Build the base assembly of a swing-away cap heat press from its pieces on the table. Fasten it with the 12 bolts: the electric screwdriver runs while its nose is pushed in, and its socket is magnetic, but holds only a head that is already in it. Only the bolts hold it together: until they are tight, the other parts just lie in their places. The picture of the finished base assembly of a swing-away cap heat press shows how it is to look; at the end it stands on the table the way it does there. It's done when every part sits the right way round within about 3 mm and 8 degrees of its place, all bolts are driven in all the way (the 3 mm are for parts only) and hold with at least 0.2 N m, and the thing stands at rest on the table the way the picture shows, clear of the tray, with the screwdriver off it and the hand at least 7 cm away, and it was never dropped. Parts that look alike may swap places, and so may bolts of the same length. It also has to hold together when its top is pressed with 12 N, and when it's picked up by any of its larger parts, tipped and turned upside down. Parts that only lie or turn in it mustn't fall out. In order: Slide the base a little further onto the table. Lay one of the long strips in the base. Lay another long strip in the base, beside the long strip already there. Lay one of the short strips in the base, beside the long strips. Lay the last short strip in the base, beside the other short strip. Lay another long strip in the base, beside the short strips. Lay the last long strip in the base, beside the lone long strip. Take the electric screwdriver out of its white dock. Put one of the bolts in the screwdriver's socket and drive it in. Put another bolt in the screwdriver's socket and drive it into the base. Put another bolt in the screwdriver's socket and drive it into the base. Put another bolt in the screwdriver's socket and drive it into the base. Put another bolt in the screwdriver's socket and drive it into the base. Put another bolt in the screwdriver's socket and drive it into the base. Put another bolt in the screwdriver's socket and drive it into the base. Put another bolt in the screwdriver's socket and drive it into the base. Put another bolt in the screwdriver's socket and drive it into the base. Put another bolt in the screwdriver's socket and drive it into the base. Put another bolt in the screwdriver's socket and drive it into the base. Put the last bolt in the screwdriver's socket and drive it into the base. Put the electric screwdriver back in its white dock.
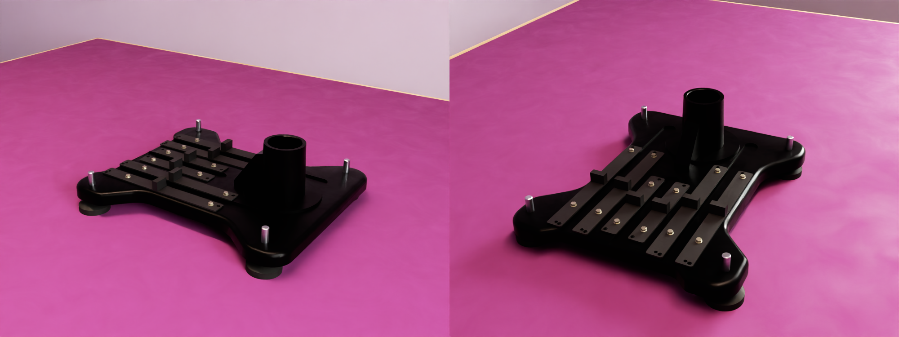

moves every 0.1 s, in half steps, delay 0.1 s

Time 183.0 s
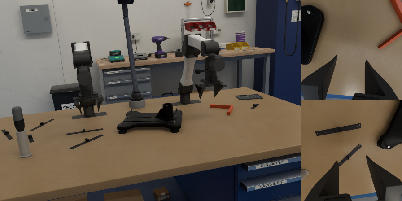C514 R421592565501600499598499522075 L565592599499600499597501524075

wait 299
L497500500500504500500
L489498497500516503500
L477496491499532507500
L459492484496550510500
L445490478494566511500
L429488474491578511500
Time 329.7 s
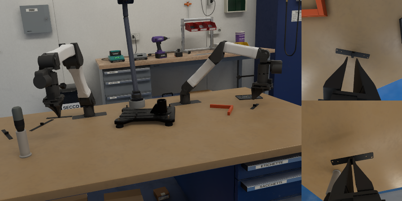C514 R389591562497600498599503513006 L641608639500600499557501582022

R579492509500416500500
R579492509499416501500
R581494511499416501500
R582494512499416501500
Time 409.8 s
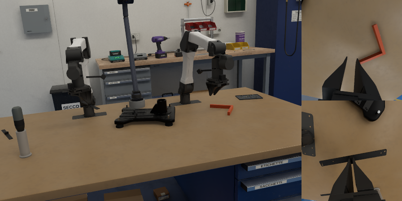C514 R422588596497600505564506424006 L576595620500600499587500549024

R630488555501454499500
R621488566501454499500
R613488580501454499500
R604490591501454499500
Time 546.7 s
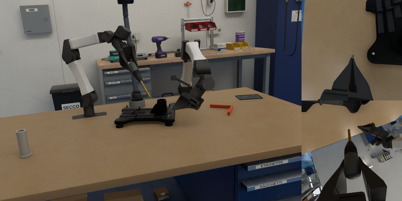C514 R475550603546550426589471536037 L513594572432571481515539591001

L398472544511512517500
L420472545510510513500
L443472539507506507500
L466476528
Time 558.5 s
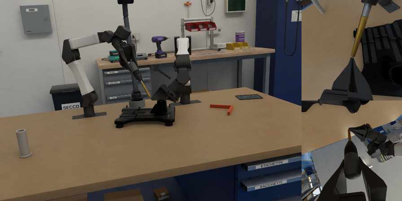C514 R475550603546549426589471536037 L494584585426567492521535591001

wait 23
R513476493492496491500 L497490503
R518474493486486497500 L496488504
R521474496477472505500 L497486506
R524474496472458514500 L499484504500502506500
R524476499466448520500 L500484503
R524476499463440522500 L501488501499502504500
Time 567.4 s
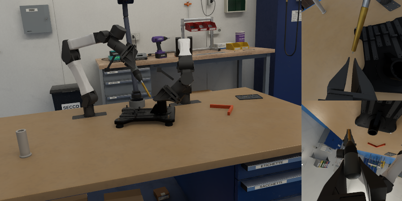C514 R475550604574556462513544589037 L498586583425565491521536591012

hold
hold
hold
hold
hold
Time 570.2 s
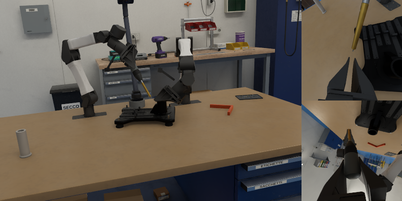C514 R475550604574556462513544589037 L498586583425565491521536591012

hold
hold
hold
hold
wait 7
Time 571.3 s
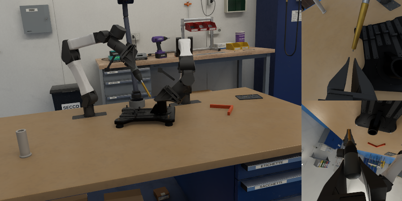C514 R475550604574556462513544589037 L498586583425565491521536591012

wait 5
R508490503503502494500 L507506499496504501500
R500510520517506500500 L517520492489506497500
R486530542535512510500 L543534486482508490500
R470544569551518520500 L572546479475510483500
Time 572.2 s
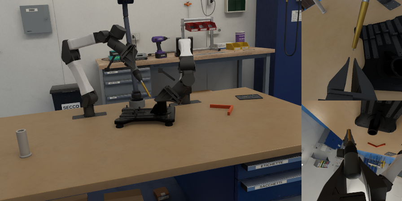C514 R475551605573558463513541590037 L499587583425565491521537590012

R457548590561522530500 L603550477468510476500
R444544606566526539500 L627548475463510469500
R436536611563530544500 L640542483463510466500
R430524611559530546500 L646540488466510466500
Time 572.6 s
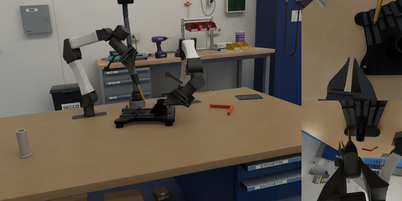C514 R471557617561575475515519597037 L514592578431570482526547584012

R436516600551528543500 L647542498469510466500
R450508586539524537500 L644542507475510466500
R473512563525518523500 L643542514476510464500
R494520540513510510500 L643540519479512464496
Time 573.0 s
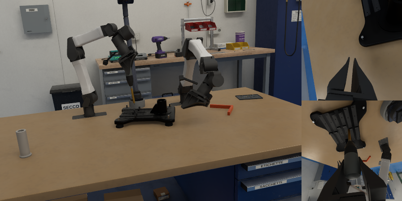C514 R464559630543589489523501597037 L535597577441576472534554577012

R504522521504504501500 L644540527482512465500
R506520509499500499500 L643538534485514465500
R508510500 L643536542486514463500
R511502497497500494500 L642532548489516463500
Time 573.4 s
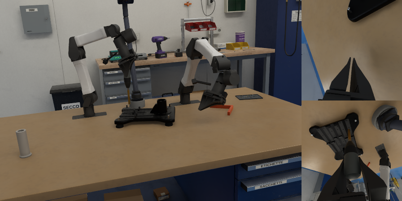C514 R462563635537592492524499597037 L557601579453581466543555571007

L642532553490516465500
L640534559493516465500
L635534566496516465500
R510494496 L630534572497518466500
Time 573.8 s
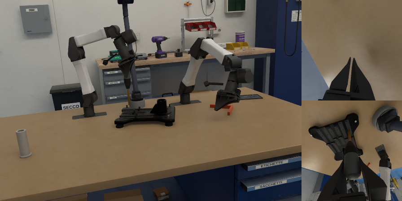C514 R462564635538592492524499597037 L578605586465586462553552567007

L628532576500518466500
L625528582502520467500
L624524589504520468500
L617520598506520469500
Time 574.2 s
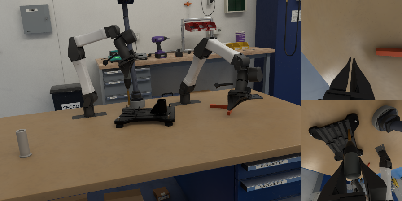C514 R462564635538592492524499597037 L599609597477590463564543564007

L612518608507520470500
L608516615510520473500
L602514621512522475500
L597512624514522475500
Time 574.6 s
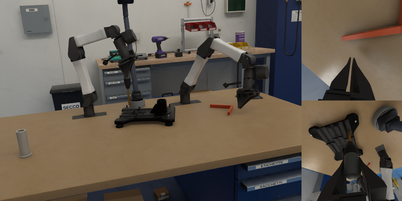C514 R462564635538592492524499597037 L614611610486593465571534562007

L591512624516522476500
L585514624516522476500
L580514626516524479500
L575512634517524480500
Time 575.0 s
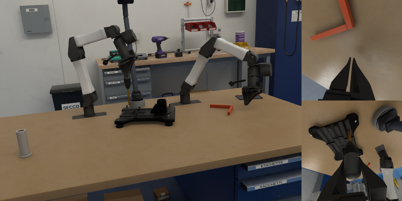C514 R462564635538592492524499597037 L627612628495596471578522559007

L568510638519524485500
L560508640520524486500
L550506642521524487500
L544504642523526489500
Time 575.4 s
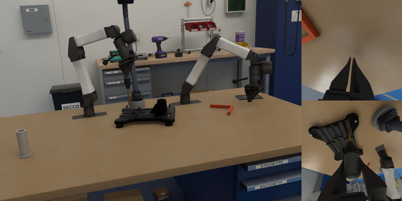C514 R462564635538592492524499597037 L638613647501598478583512555007

L539502642523524492500
L533498642521524493500
L527498633520520494500
L522502625517518497500
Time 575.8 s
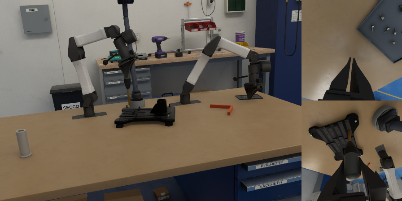C514 R462564635538592492524499597037 L644613668505599487587503550007

L516506605514512497500
L514510585510508499500
L508510559507504499500
L504512535506502500500
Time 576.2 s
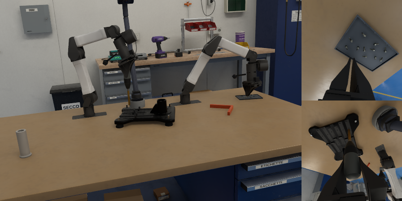C514 R462564635538592492524499597037 L646614684506600493588499547007

L503510517503500500500
hold
hold
hold
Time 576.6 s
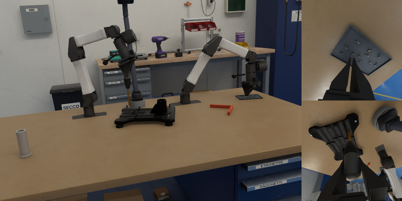C514 R462564635538592492524499597037 L646615686505600493588498547007

hold
hold
hold
hold
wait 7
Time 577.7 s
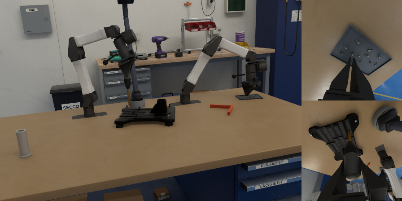C514 R462564635538592492524499597037 L646615686506600493588498547007

hold
hold
hold
hold
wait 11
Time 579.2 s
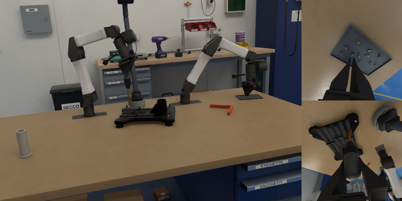C514 R462564635538592492524499597037 L646615686505600493588498547007

hold
hold
hold
hold
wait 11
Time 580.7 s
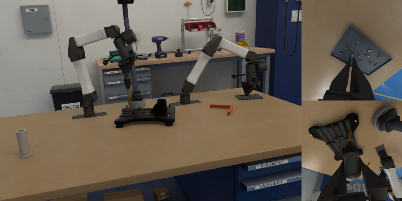C514 R462564635538592492524499597037 L646615686505600493588498547007

hold
hold
hold
hold
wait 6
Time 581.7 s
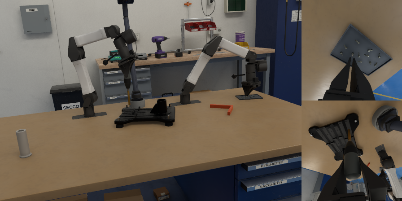C514 R462564635538592492524499597037 L646615686505600493588498547007

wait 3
R511496497 L506504500500500497500
R513500496499500493500 L507506499
R514504497 L510510499499500496500
R514508497 L510512499
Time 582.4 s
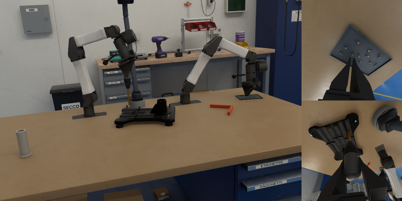C514 R462564635537592492524499597037 L647615686506600493588498547007

R516510499499498496500 L507516499499500496500
R516510499 L506516500
R516510499 L503518500500500497500
R514510497 L501514501
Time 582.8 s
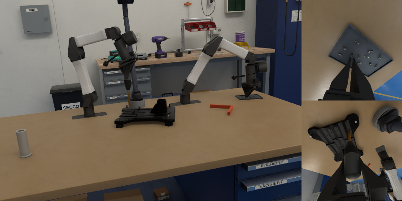C514 R463566635537593492524499597037 L647617686507600493588497547007

R514506497499500496500 L500512500
R514502497
L503506500500500500500
hold
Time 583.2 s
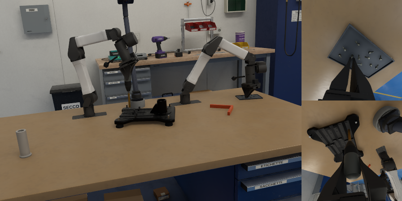C514 R463567635537593492524499597037 L647618686508599493588496547007

R511500497
R513500496
R514502497
hold
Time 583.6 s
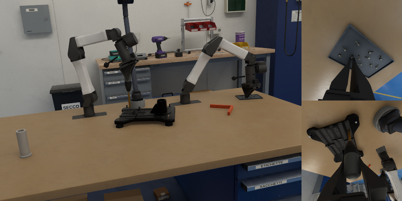C514 R463568635536593492524499597037 L647618686507599493588497547007

hold
hold
hold
R516498499
R516500499
R517500497499500493500
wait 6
R518498499
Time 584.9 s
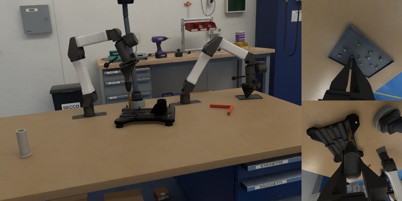C514 R463568635536593492524499597037 L647618686507599493588497547007

hold
R520498497
hold
R520498497499500490500
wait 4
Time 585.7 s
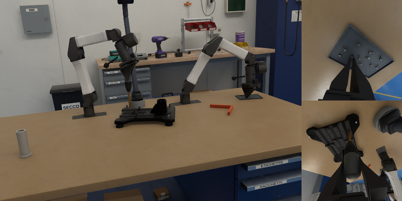C514 R463568635537593492523499597037 L647618686507599493588497547007

R518496496499500493500
hold
hold
hold
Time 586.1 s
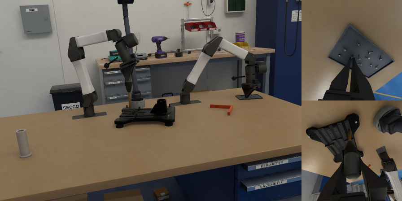C514 R464569635537593492524499597037 L647618686507599493588497547007

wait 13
R517494497
hold
hold
hold
hold
hold
hold
hold
hold
hold
L501506501500500500493
R517496497
R514498497499500493500
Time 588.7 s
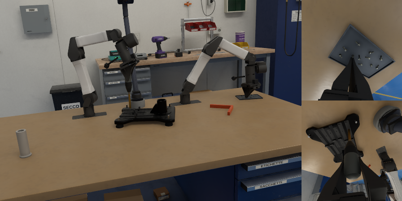C514 R464569635537593492524499597037 L646618686507600493588497548001

R514500497
R513502499
hold
R514500497
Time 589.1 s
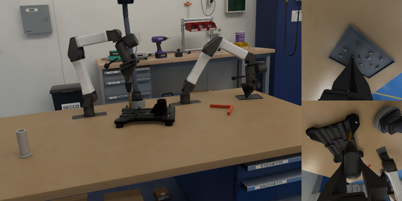C514 R463569635537593492523499597037 L646618686507600493588497548001

hold
hold
R517500497
hold
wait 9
